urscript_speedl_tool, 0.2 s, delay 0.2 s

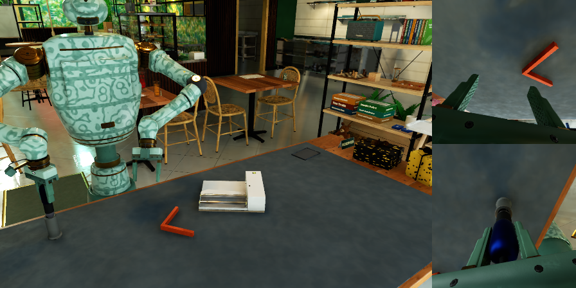R -591 581 906, -1 100 -2, -88 0 47, 35. L -276 591 1052, -2 87 -50, 100 -1 -4, 80. Base. Camera 1505, 0 39 92, 100 0 0

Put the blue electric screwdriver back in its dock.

speedl(in_tool([0.002, -0.002, -0.009, 0.02, 0.03, 0.00]), a=5) # right
rq_move(199) # right
speedl(in_tool([0.000, 0.000, 0.000, 0.00, 0.00, 0.00]), a=5) # left
rq_move(70) # left
set_base([0.000, 0.000, 0.00])
